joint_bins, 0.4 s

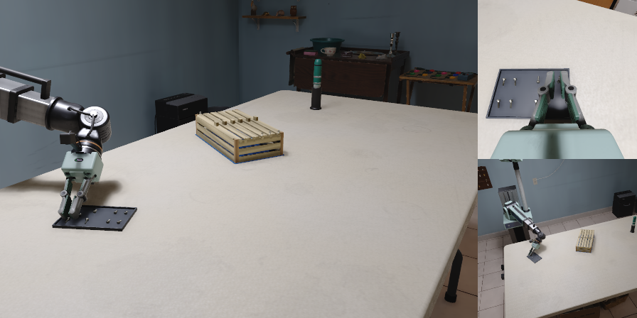R joints -28 74 57 57 -56 -80 -78, 631 102 25, 41 -71 -57, -87 -50 0, 10. Torso joints 580. Base. Camera 1403 -390 449, -53 77 -35, 82 57 -1

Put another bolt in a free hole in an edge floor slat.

128 129 132 132 130 119 133 26 128 128 128 128
